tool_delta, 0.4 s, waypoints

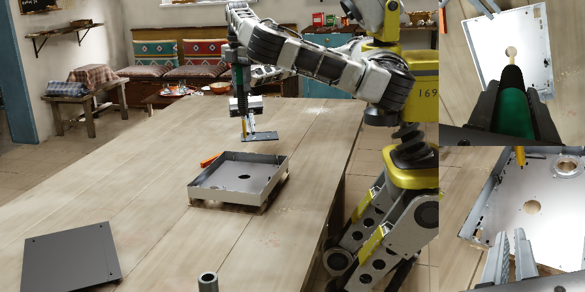R 63 504 1497, 7 64 -76, -100 1 -9, 8. L 42 329 1394, 0 100 1, 67 0 -74, 31. Base. Camera 647, -3 34 94, 100 7 0

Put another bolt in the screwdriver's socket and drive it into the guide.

R371449420500453497505 L379559556500500500469 B500500500
